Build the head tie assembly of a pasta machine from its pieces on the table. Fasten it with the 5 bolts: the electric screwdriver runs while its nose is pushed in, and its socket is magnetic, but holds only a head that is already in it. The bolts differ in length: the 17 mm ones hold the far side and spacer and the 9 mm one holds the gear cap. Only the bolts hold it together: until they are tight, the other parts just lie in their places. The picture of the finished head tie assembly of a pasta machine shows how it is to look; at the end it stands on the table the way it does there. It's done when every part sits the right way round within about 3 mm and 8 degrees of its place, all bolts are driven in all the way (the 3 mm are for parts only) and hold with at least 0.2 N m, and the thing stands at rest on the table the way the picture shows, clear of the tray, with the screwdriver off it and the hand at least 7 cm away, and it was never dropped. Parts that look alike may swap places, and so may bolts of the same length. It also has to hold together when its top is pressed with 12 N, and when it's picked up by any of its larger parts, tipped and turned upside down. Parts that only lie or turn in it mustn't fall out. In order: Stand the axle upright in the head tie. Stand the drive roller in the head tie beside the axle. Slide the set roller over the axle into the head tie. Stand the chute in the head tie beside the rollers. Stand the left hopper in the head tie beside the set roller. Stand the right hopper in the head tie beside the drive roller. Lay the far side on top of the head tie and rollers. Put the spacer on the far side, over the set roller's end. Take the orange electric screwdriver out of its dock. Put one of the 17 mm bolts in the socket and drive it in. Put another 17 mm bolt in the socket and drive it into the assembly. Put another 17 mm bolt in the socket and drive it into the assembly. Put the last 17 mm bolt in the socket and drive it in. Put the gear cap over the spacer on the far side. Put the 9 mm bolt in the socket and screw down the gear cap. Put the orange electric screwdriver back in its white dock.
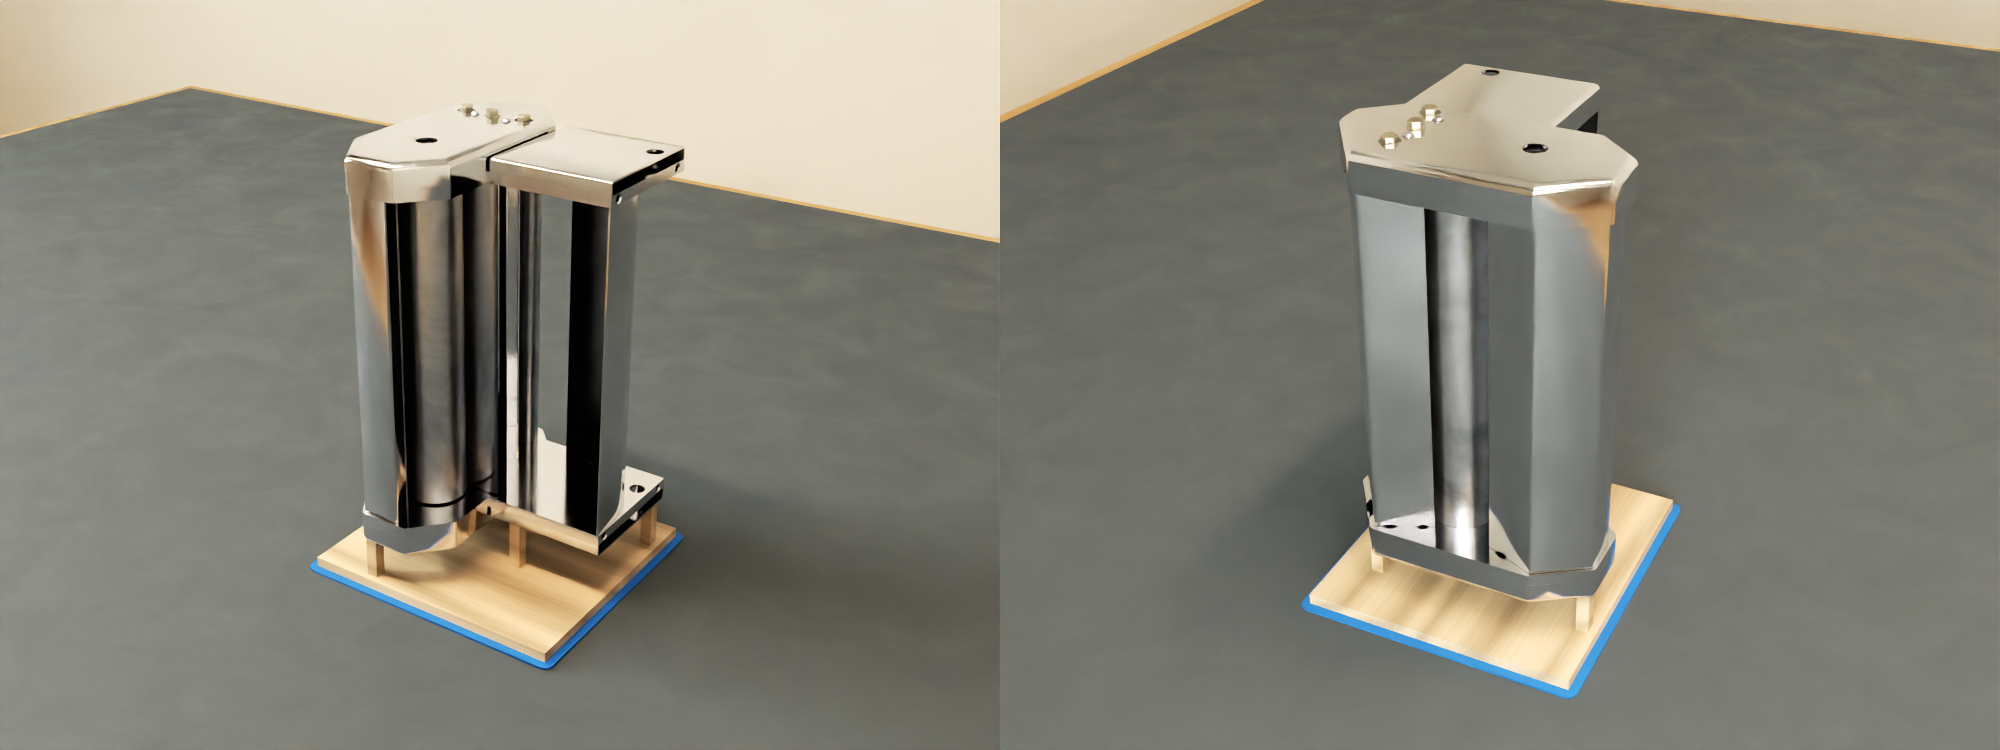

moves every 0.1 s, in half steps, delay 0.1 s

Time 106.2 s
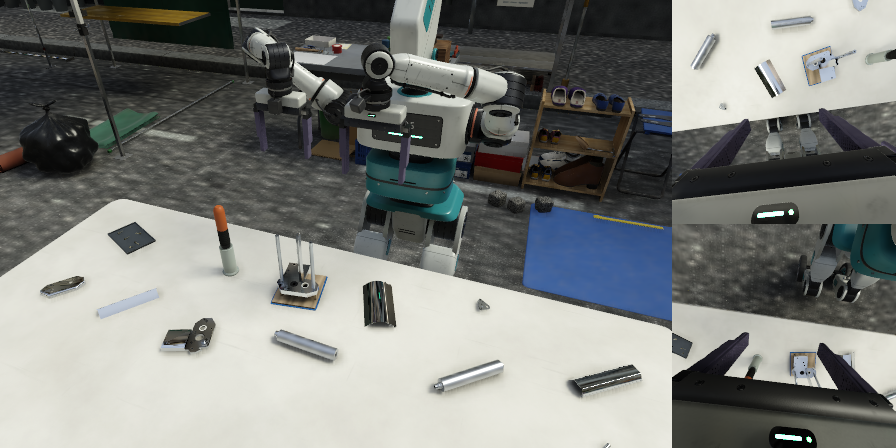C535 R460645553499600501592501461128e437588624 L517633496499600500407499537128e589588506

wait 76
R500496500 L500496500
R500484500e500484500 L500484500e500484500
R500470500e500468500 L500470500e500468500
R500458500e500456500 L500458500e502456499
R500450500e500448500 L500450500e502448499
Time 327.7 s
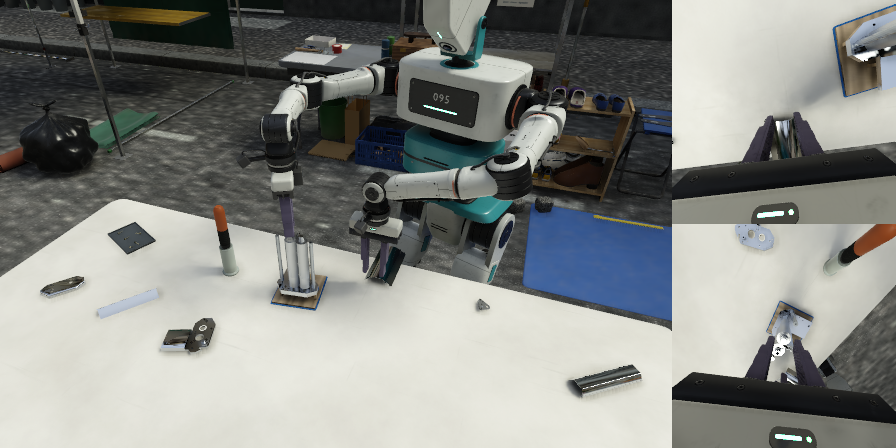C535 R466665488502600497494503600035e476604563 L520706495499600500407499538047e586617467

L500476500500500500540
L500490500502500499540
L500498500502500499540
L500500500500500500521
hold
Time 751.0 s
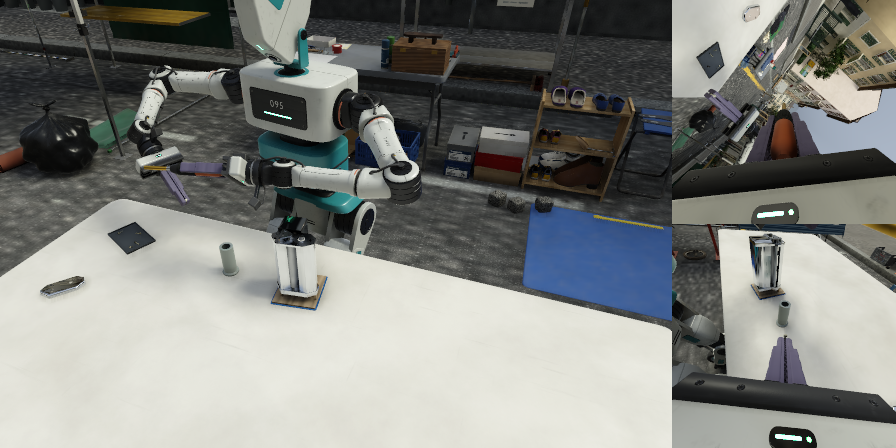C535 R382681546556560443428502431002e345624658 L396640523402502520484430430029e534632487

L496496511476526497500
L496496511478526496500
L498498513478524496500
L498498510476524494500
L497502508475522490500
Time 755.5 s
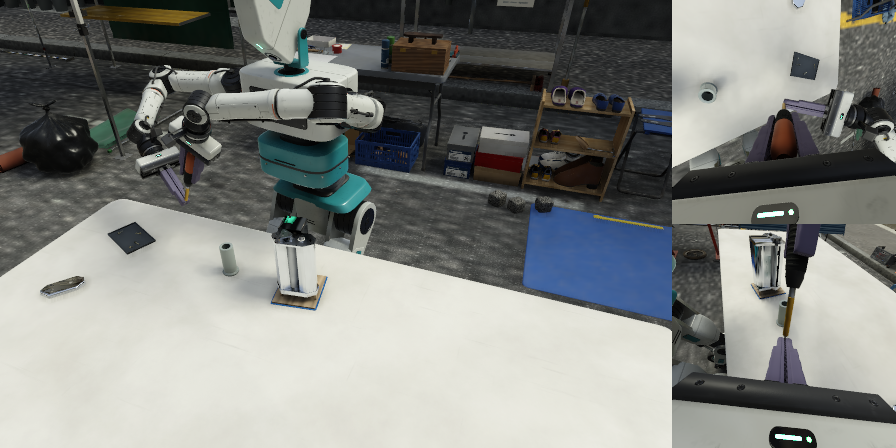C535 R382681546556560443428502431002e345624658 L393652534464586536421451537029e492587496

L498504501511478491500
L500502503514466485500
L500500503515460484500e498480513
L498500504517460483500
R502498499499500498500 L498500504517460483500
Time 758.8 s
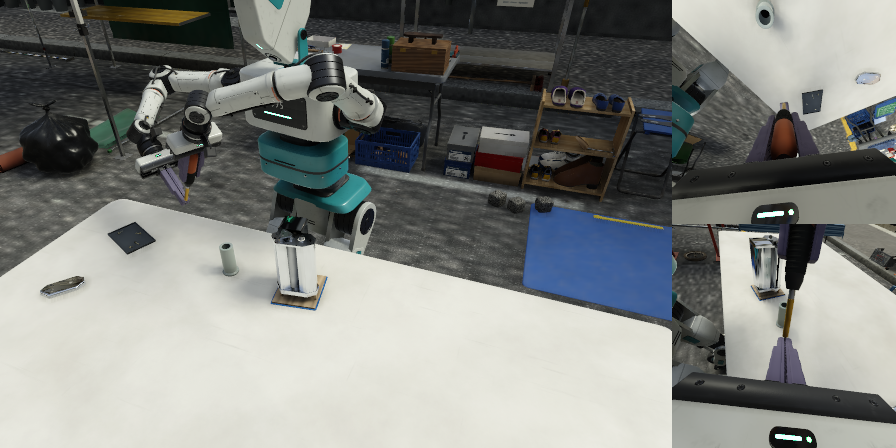C535 R382680546557559443428502431001e345624658 L394652534464586535427497432029e491576504

L498502501500502500500
L500502503498504501500
L500502503495512507500
L501502502489526512500
L500500500486536515500
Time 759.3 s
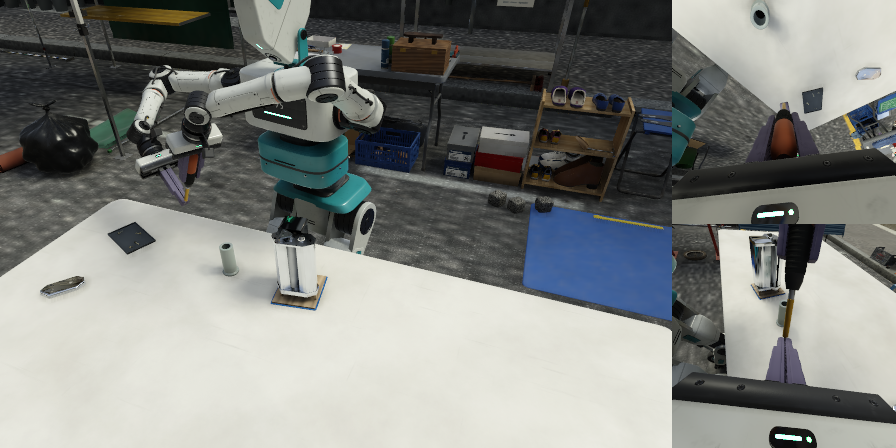C535 R382681546556560443428502431001e345624659 L394653535464586535422493437029e490576504

L498500501485540516500
L498500501485540516500
L498500501486538517500
L500500500486538517500
L501500502486538517500e501512492
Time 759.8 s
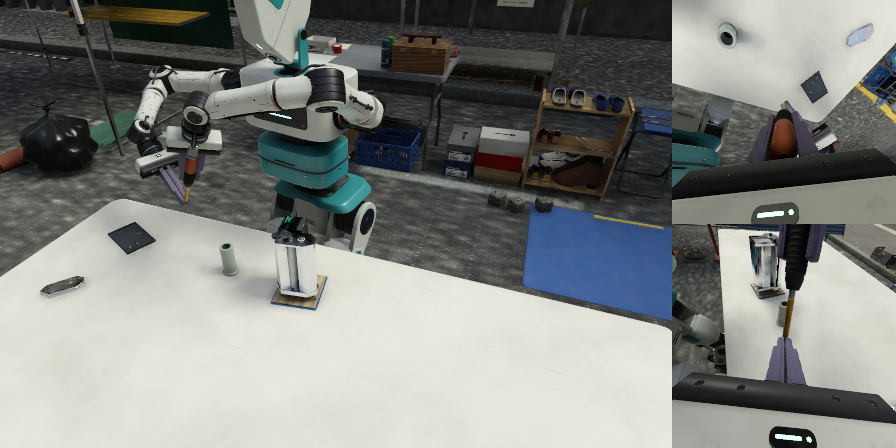C535 R382681546556560443428502431001e345624659 L394653534464586536408473472029e491581500

L501502502485540516500
L500502503485540516500
L500502503485538516500
L500500503485538516500
L501500502485540516500
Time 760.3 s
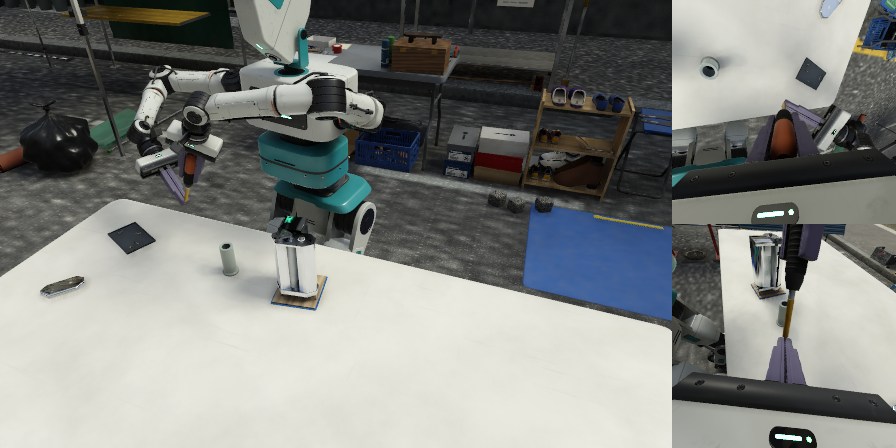C535 R382681546556560443428502431001e345624658 L393653534464586535411457513029e491585498

L500502500487540516500
L500502500487536516500e499512493
L501502502488534513500
L503500503492520507500
L500500503503496497500
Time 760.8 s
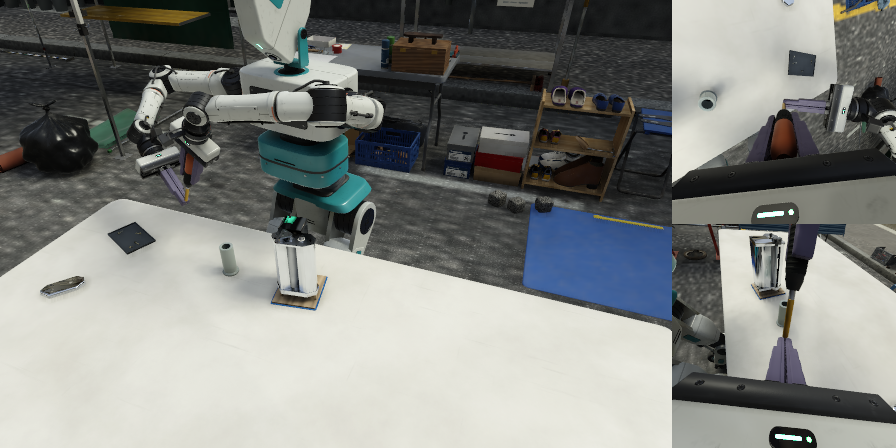C535 R382681546556560443428502431001e345624658 L393653534464586536428450547029e491589496

L501500502508484493500
L500500503508484493500
L498500501506490495500
L498500501503496497500
hold
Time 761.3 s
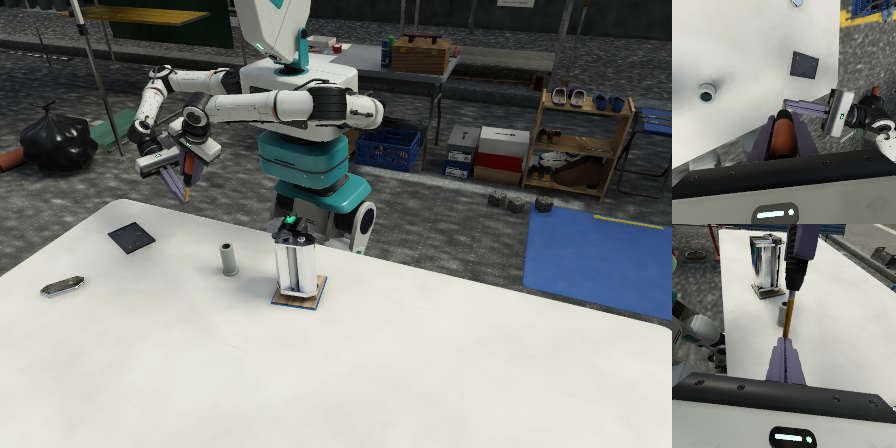C535 R382681546556560443428502431001e345624658 L393653534464586536421451537029e491588496

hold
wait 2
L501498502
L502494499
L503494497
hold
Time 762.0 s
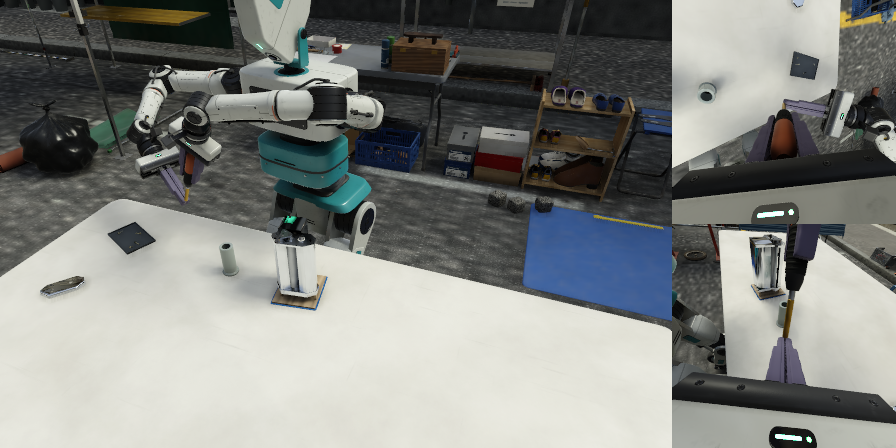C535 R382680546556560443428502431001e345624658 L393652534464586536421451537029e491588496

L502498499
L501500502
L500500503
L500502503
L500502503500500497500
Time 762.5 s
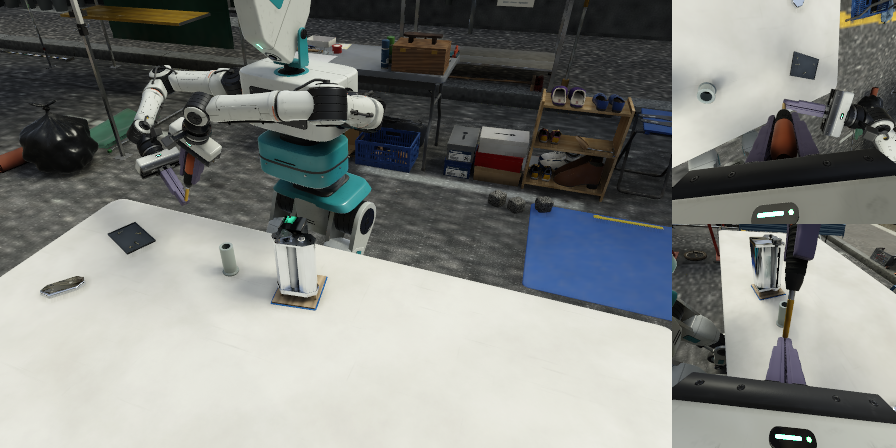C535 R382680546557560443428502431001e345624658 L393653534464586536421451537029e492588496

L500504503503496497500
L501502502508484493500
L501502502512470487500
L501500502515464484500
L500502503517462483500e496482511
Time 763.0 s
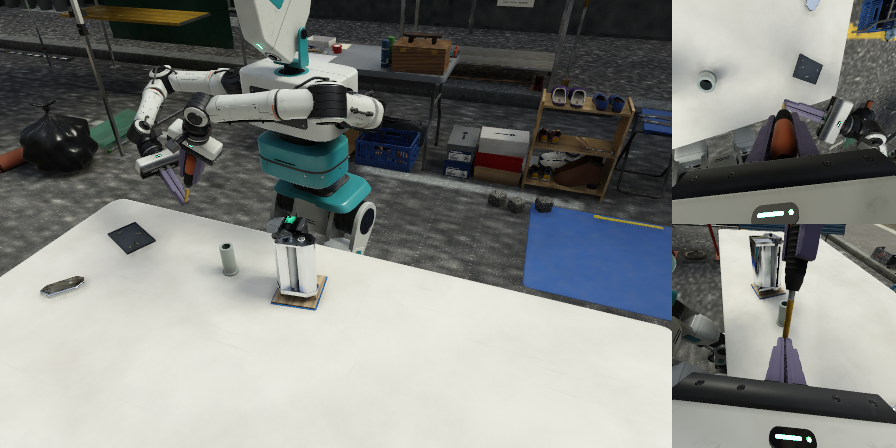C535 R382681546556560443428502431002e345624658 L393653534463586536413455520029e491587496

L500502503517462483500
L500500503514462483500
L501500502514462483500
L500500500517460483500
L500500500517462483500
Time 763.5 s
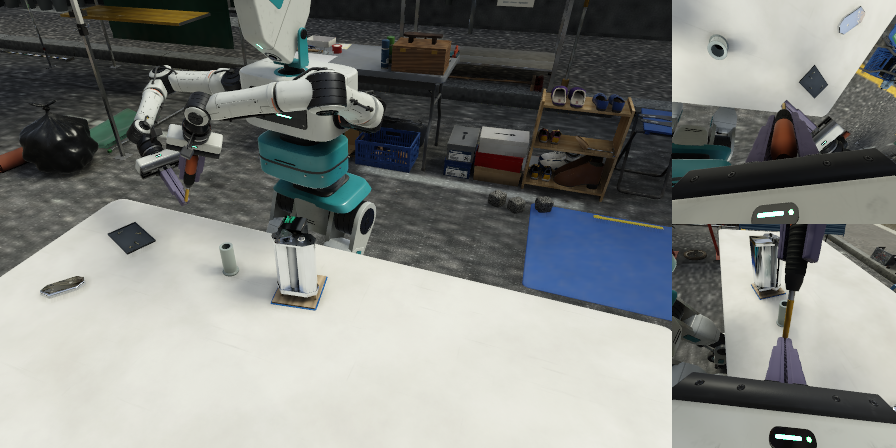C535 R382681546556560443428502431002e345624658 L394653534463586536407469480029e491582499

L498500501515462484500
L498500501515462484500
L498502501515462484500e495482515
L500502500515462484500
L500500500515462484500
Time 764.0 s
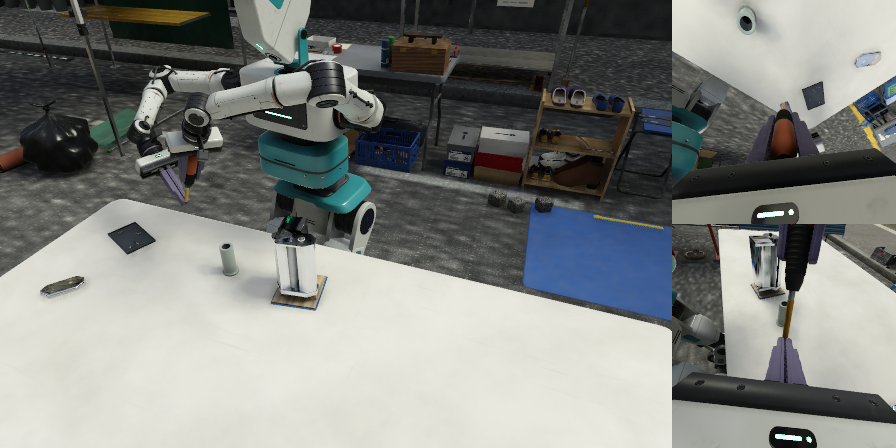C535 R382681546556560443428502431002e345624658 L394653534464586536418489443029e491579502

L500500500514464485500
L498502501512468487500
L498500501505488493500
L500500500495510504500
L500502500491518508500
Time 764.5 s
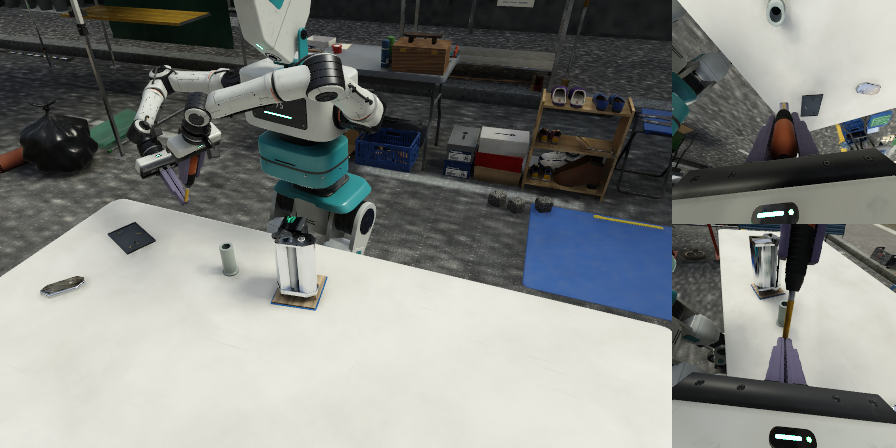C535 R382681546556560443428502431002e345624658 L394653534464586536433503426029e490576504

L500502500492514507500
L500502500497508503500
hold
hold
L500500500
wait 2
L502498499
L503494497
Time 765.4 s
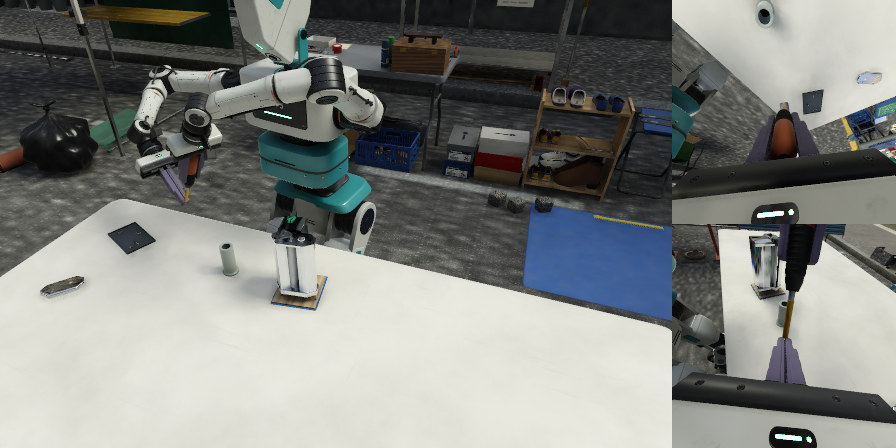C535 R382681546556560443428502431001e345624658 L394653534464586536427497432029e490577503

L502494496
hold
L499498498
L498500501
L498502501
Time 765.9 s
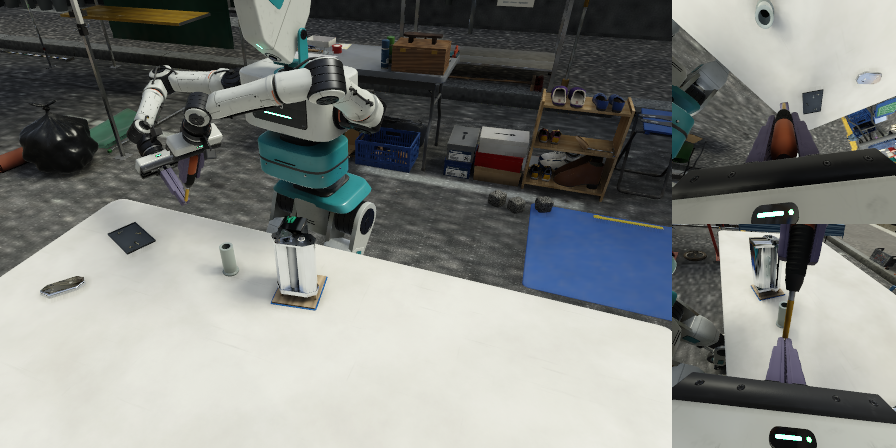C535 R382680545556559443428502431001e345624658 L394653534464586536427498432029e491577503

L498502501
L498502501498502501500
L498502501497506503500
L501502502492518509500
L500502500486532515500e500508494
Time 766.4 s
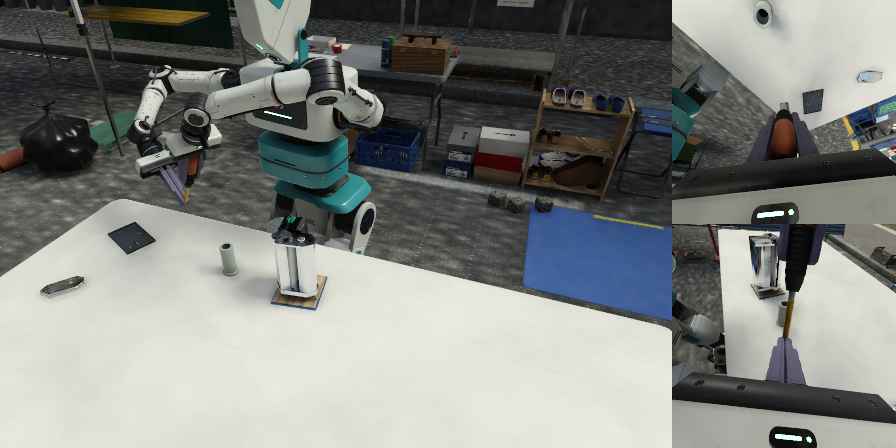C535 R382681546556560443428502431001e345624658 L394653534464586536425496434029e490578503

L500502500485538516500
L500502500485538516500
L500502500483538517500
L501504502483540517500
L500502500483538514500
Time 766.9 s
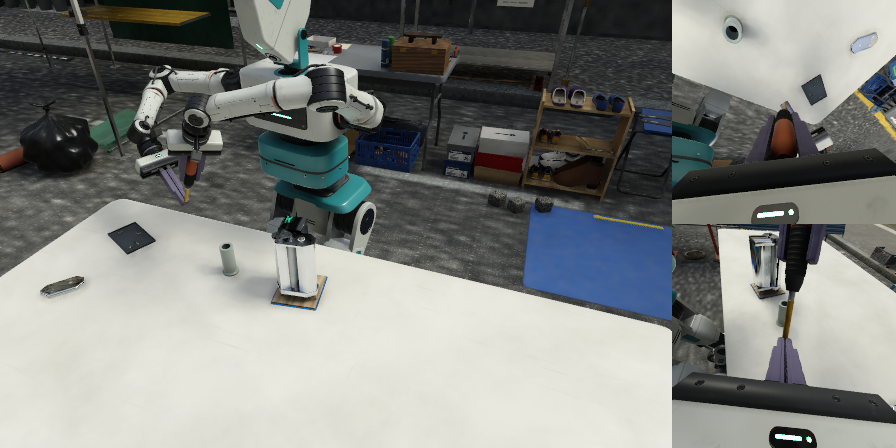C535 R382681546556560443428502431001e345624658 L394654534463586536410476465029e491581500

L498502501483538514500
L498502501485538516500e496508495
L500502503485538516500
L500502503483538517500
L500502503483540517500
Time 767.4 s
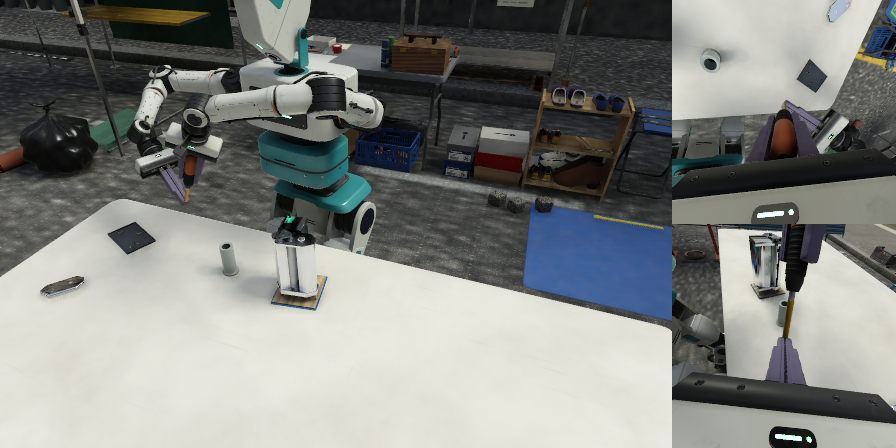C535 R382681546556560443428502431001e345624658 L393653534464586536409460504029e491585498

L501500502485540516500
L500500500485538516500
L501502502486534515500
L501502502489528512500
L500500503497508503500
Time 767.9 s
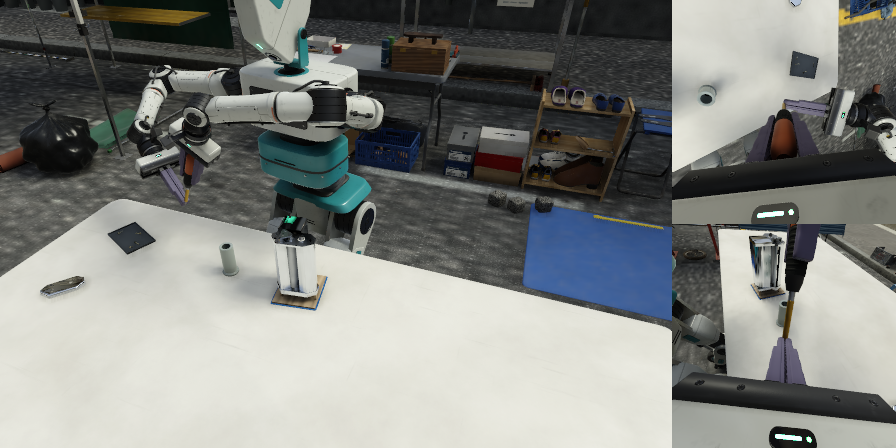C535 R382681546556560443428502431001e345624658 L393653534464586536424450542029e491589495

L500500503505488493500
L500500503506484492500
L500502503506486495500
L501502502505492496500
hold
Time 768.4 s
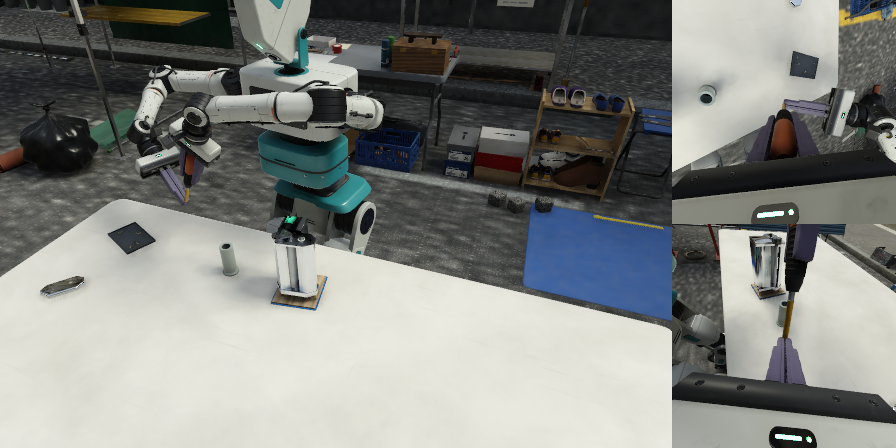C535 R382681546556560443428502431001e345624658 L393653534464586536422451538029e491589496

hold
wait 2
L500500500
L502496499
L503494497
hold
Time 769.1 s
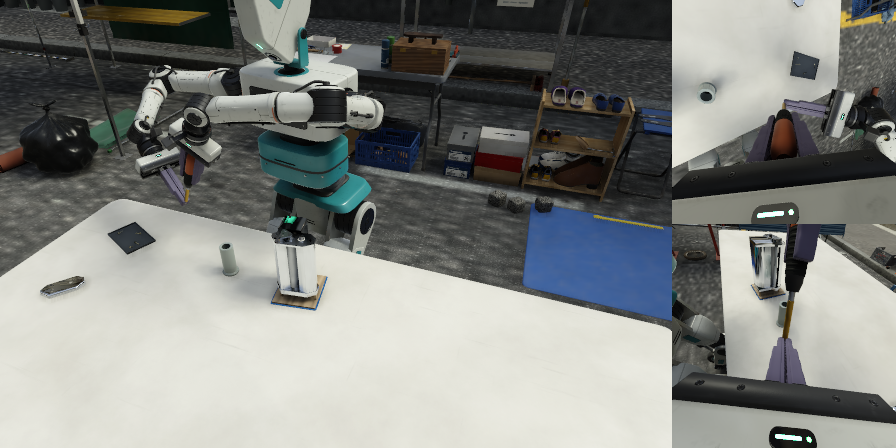C535 R382680546556560443428502431001e345624658 L393653534464586536421451537029e491589495

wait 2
L500500500
L498502501
hold
L501502502500498497500
L501502502502492496500e498490507
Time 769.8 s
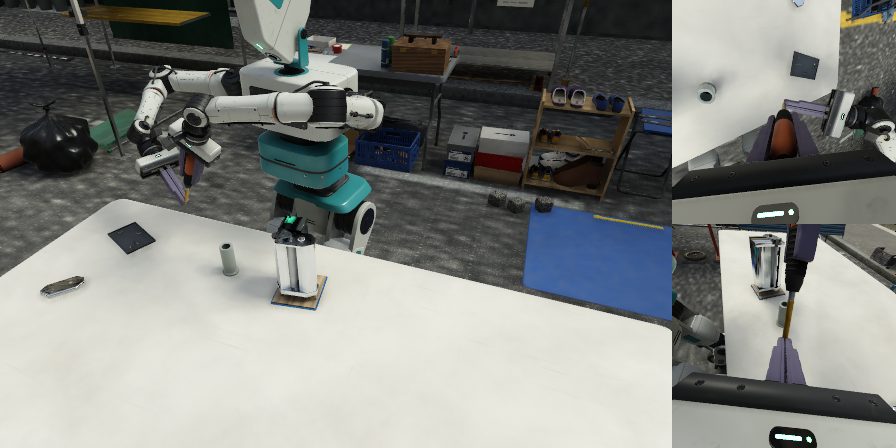C535 R382681546556560443428502431001e345624658 L393653534464586536421451537029e491589495

L500502500508478491500
L500500500514466485500
L500500500515462484500
L500502500515462484500
L498502501514462483500
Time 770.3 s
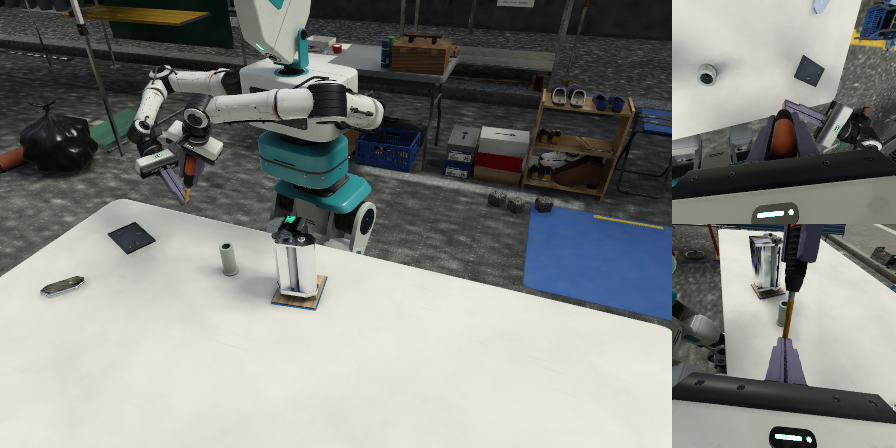C535 R382681546556560443428502431002e345624658 L393653534463586536411456513029e491586497

L498502501514462483500e493478514
L500502500515460484500
L500502500515460484500
L498502501514462483500
L497502503514462483500
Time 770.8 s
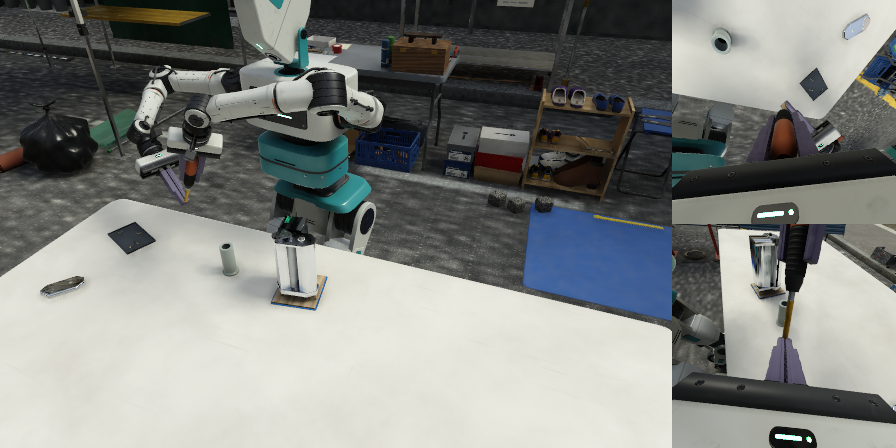C535 R382681546556560443428502431002e345624658 L394654534463586536408472472029e491582499

L498502501515460484500
L498500501515462484500
L498500501515462484500e493480517
L498502501514462485500
L498502501512464487500
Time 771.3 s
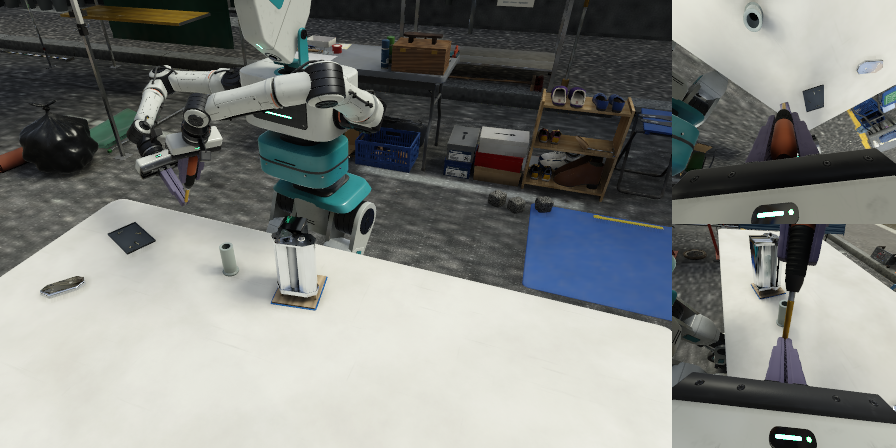C535 R382681546556560443428502431002e345624658 L394654534464586536422494437029e490578502

L498502501509474489500
L498502501499498498500
L498502501492516507500
L500502500492518507500
L500502500494512505500
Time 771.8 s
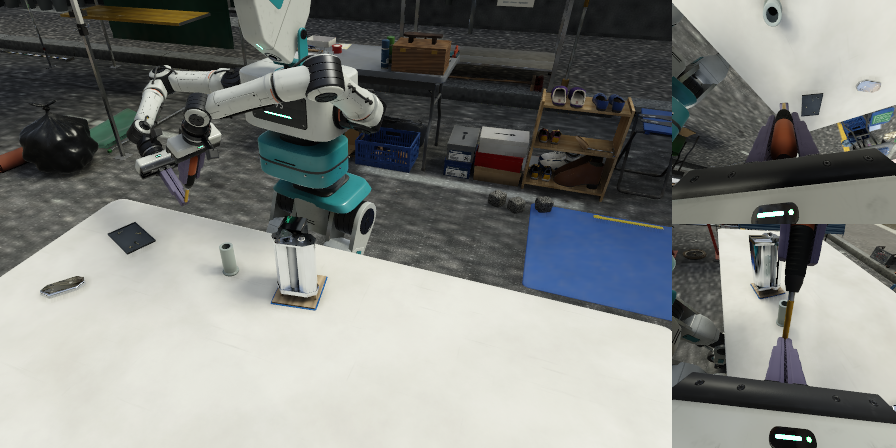C535 R382681546556560443428502431002e345624658 L394654535464586535431501428029e490576504

hold
L498502501498504501500
hold
hold
hold
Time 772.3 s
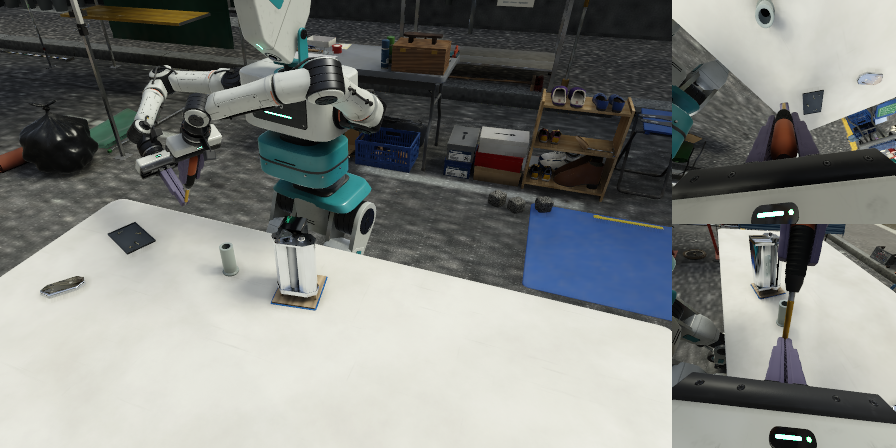C535 R382681546556560443428502431002e345624658 L394654534464586536427498432029e490577503

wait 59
R502496499499500498514
R502498499499500498510
hold
hold
R498500501500500500533
R491492511 L509484492497502500500
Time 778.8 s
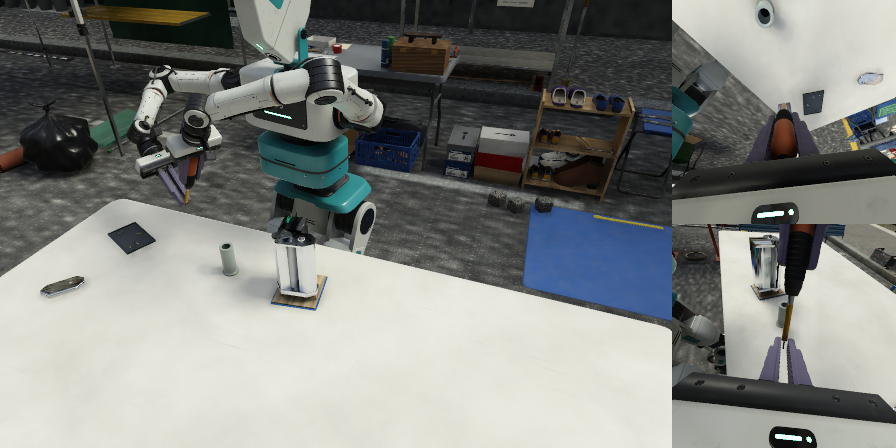C535 R382680545557559443428502431012e345624658 L394654535464586536427498432029e490577503

R476476524 L523464480496504498500
R461470534505494509500 L542452469492508497500
R448478537511486519500 L558450460489510494500
R441492533514482525500 L571454454488510492500e554474504
R440506525515482527500 L581458453489512494500
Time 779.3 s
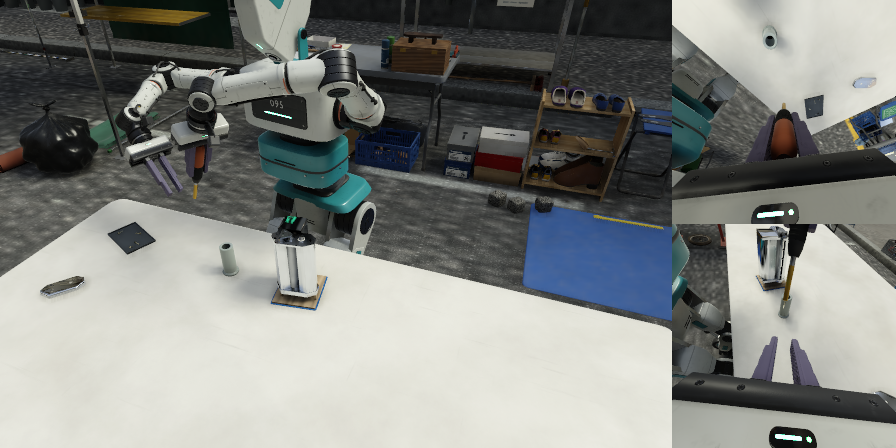C535 R372675553554568450433499426035e347622662 L404644527469590531423496437029e497573503

R439518521515482527500 L584462454491512492500
R437526515515480527500e484498463 L583464452491510492500e558484503
R437534512516480528500 L580466452488510492500
R438536511515482529500 L580470452488510492500
R440540510514482528500 L584474451491510492500
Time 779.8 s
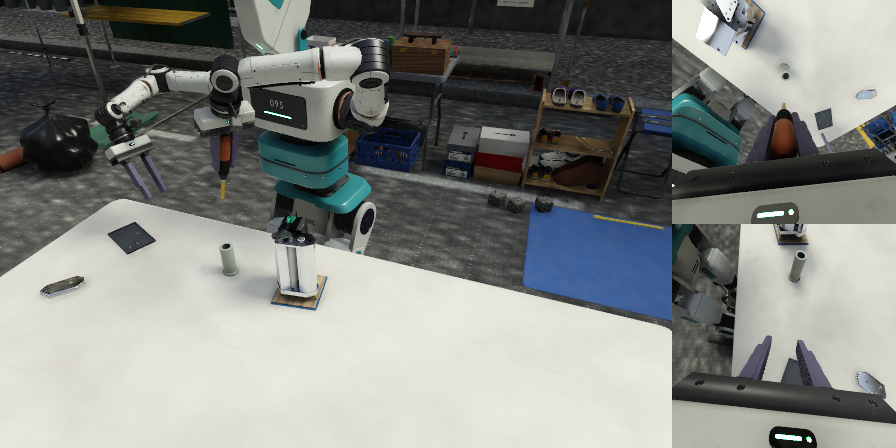C535 R355681558541586469448494415046e343622654 L427634514478595524417494445029e514569503

R440542510515482527500 L589474450491512492500e559498504
R444544509516482528500 L589474450488512492500
R446544505515482529500 L588474455488510492500
R447546503514482528500 L587480454489510491500
R447552503515482527500 L585486448489512491500e546506508
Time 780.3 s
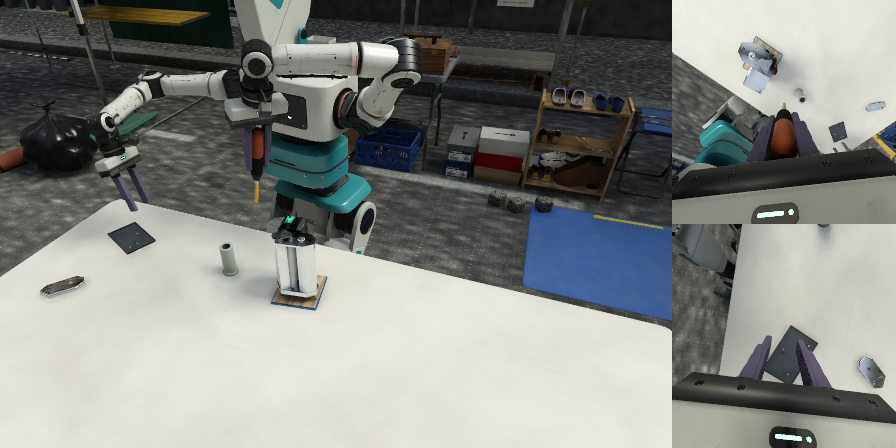C535 R339693560521597488466496406046e340623644 L451627500486598516411495454029e531569504

R456558504515482527500 L583490444487512491500
R467564502512484526500 L585494442487512491500
R480560501509488519500 L583506449487514491500
R492550499504494510500 L574520460485514489500e543518507
R497530497 L550530475487512491500
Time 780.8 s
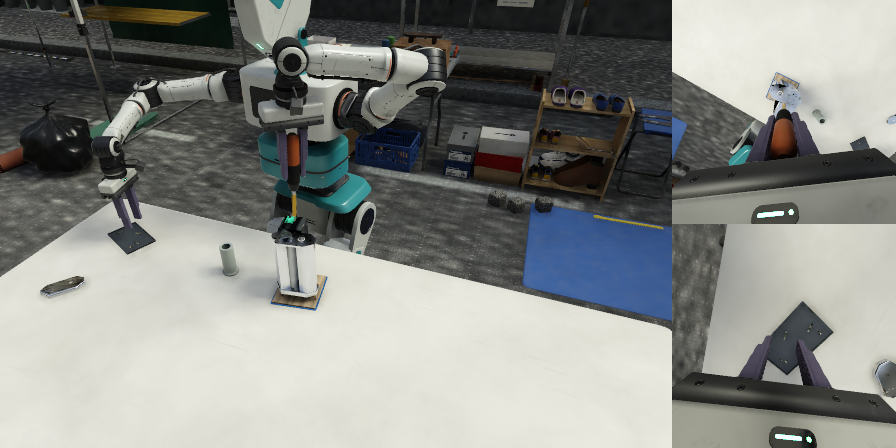C535 R330710560502600501480501402046e339627634 L474627486495600505406497466029e545574505

R500512500 L523536490
L507528496497502497500
hold
L498500501
hold
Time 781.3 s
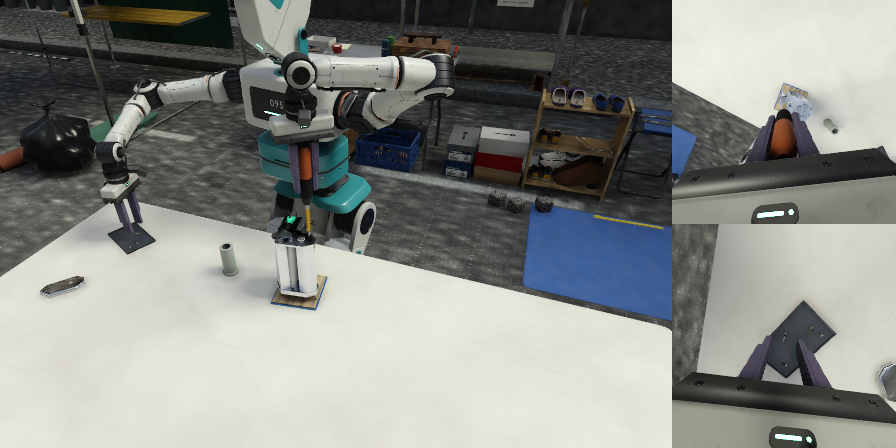C535 R330712560501600500480501402046e339629634 L479633483499600500405499470029e550577505

hold
hold
hold
hold
hold
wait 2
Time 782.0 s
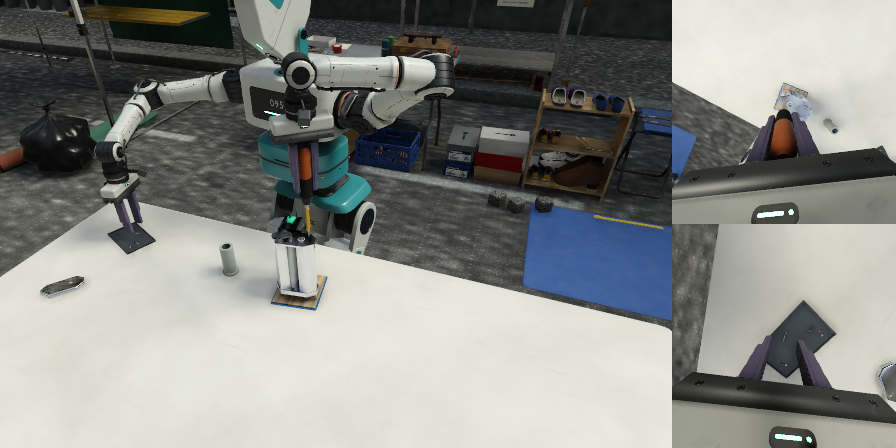C535 R330712560501600500480501402046e339629634 L478633483499600500405499470029e550577505

hold
hold
hold
hold
hold
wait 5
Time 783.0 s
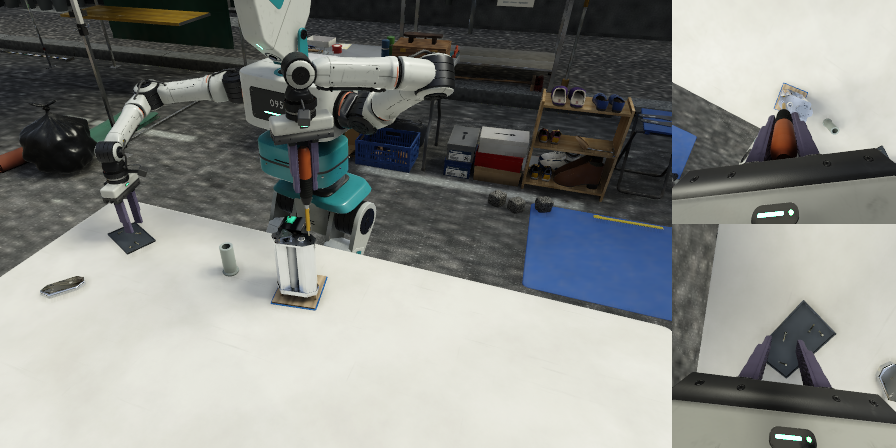C535 R330712560501600500480501402046e339629634 L478633483499600500405499470029e550577505

hold
hold
hold
L503504497
L507510496500502500500
L506510498
